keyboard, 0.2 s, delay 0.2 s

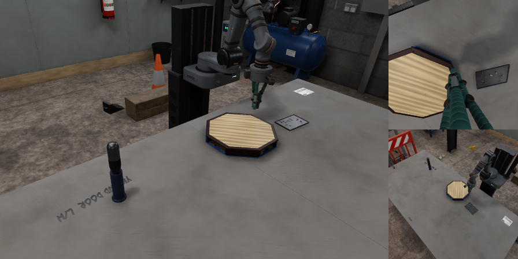R 316 626 1264, 1 100 0, 42 0 91, 6. Base. Camera 715, 2 52 85, 100 -4 0

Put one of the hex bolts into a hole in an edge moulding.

> a12 r1 w2 x2
